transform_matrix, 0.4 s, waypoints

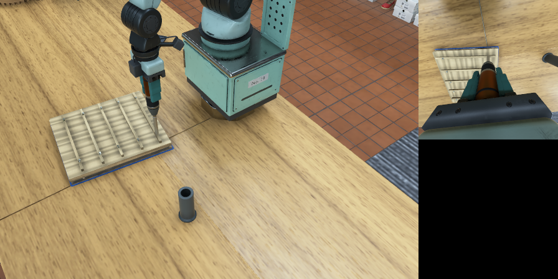R 293 26 201, 1 1 -100, -1 100 1, 35. Camera 645 818 912, -39 -57 -73, -82 57 -1
matrix: -1.000 -0.005 0.007 0.293 -0.005 1.000 0.006 0.026 -0.008 0.006 -1.000 0.201; gripper: 0.035

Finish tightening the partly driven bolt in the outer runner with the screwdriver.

matrix: -1.000 -0.006 0.011 0.293 -0.005 1.000 0.006 0.027 -0.011 0.006 -1.000 0.197; gripper: 0.000
